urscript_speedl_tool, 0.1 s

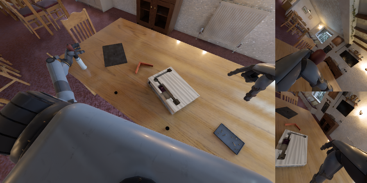R 424 329 205, -1 100 0, 2 0 100, 71, tips 17 -13 122, 29 105 123, 6 44 75, -13 40 67. L -437 474 621, 78 0 63, 63 0 -78, 84, tips 20 6 124, 27 -89 127, 6 -99 125, -18 -104 122. Base. Head 21 62. Camera 648, 0 88 47, 100 0 0

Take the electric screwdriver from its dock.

speedl(in_tool([0.000, 0.000, 0.000, 0.00, 0.00, 0.00]), a=5) # right
rq_move(67) # right
set_thumb([0.000, 0.000, 0.000]) # right
set_index([0.000, 0.000, 0.000]) # right
set_middle([0.000, 0.000, 0.000]) # right
set_ring([0.000, 0.000, 0.000]) # right
speedl(in_tool([0.000, 0.000, 0.000, 0.00, 0.00, 0.00]), a=5) # left
rq_move(255) # left
set_thumb([0.027, -0.155, -0.081]) # left
set_index([0.001, 0.035, -0.214]) # left
set_middle([0.000, 0.116, -0.229]) # left
set_ring([0.019, 0.226, -0.249]) # left
set_base([0.000, 0.000, 0.00])
set_head([0.00, 0.00])
